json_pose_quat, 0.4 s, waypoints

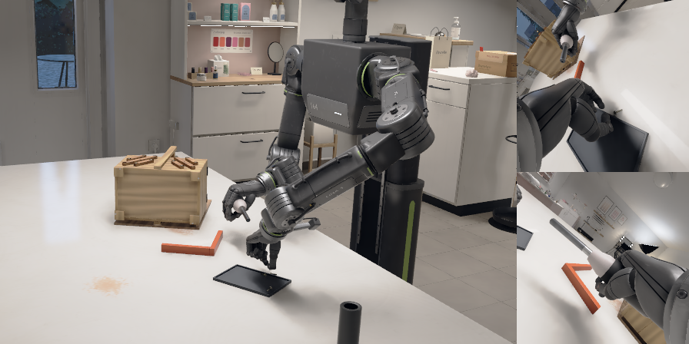R 425 38 66, 51 4 -86, 86 -4 50, 0, tips 13 38 102, 17 46 104, 5 28 97, -11 39 103, -24 40 91. L 443 263 20, 1 0 -100, 9 100 0, 3, tips 14 -28 91, 15 -51 92, 5 -36 62, -8 -33 55, -18 -33 50. Base. Camera 1152 1484 622, -47 -84 -26, -88 48 4
{"right": {"position": [0.425, 0.038, 0.066], "rotation": [0.167, 0.693, 0.671, 0.203], "gripper": 0.000, "thumb": [0.013, 0.038, 0.102], "index": [0.017, 0.046, 0.104], "middle": [0.005, 0.028, 0.097], "ring": [-0.011, 0.039, 0.103], "little": [-0.024, 0.040, 0.091]}, "left": {"position": [0.443, 0.263, 0.020], "rotation": [0.003, 0.043, 0.999, -0.001], "gripper": 0.003, "thumb": [0.014, -0.028, 0.091], "index": [0.015, -0.051, 0.092], "middle": [0.005, -0.036, 0.062], "ring": [-0.008, -0.033, 0.055], "little": [-0.018, -0.033, 0.050]}, "base": [0.000, 0.000, 0.000]}

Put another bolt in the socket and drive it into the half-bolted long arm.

{"right": {"position": [0.425, 0.038, 0.067], "rotation": [0.166, 0.694, 0.671, 0.202], "thumb": [0.012, 0.050, 0.097], "index": [0.017, 0.037, 0.100], "middle": [0.005, 0.027, 0.097], "little": [-0.023, 0.039, 0.091]}, "left": {"position": [0.441, 0.264, 0.020], "rotation": [0.002, 0.021, 1.000, -0.002], "index": [0.015, -0.050, 0.092], "ring": [-0.008, -0.033, 0.056]}}
